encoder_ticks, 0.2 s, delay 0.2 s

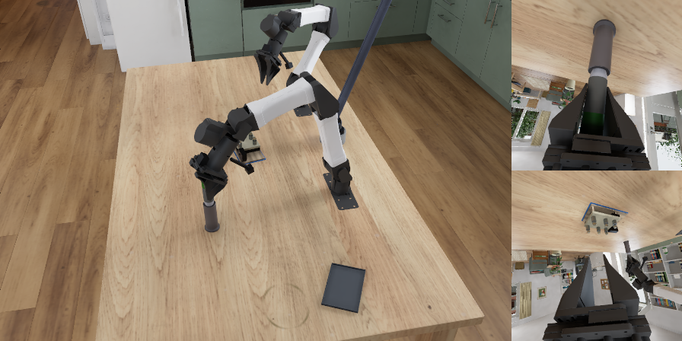R joints 36 -42 123 52 84 -6, 232 -157 200, 52 52 -68, -71 71 0, 22. L joints -12 14 91 38 90 0, 501 395 135, 60 13 -79, -21 98 0, 32. Camera 510 1535 1064, -11 -79 -60, -99 16 -4
2457,1569,3446,2645,2999,1976,22,1909,2212,3079,2475,3071,2046,32

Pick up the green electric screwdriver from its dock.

2455,1548,3452,2653,2996,1971,22,1909,2212,3079,2475,3072,2046,27
